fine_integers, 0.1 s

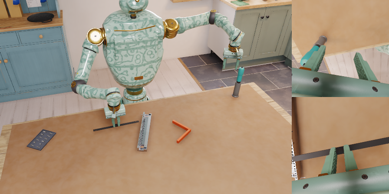R 454 -213 89, 0 0 -100, 2 -100 0, 17. L 324 559 269, 0 0 -100, -45 -89 0, 64. Base. Camera 1578 -330 1108, -78 21 -60, 27 96 -1
45442,-21331,8931,31395,316,-7,1680,32435,55933,26873,30558,-7290,14,6434,0,0,0

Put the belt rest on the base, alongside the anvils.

45861,-17990,9077,31215,3679,64,1085,31444,60978,26850,30853,-6373,-25,6934,-2,-1,-5
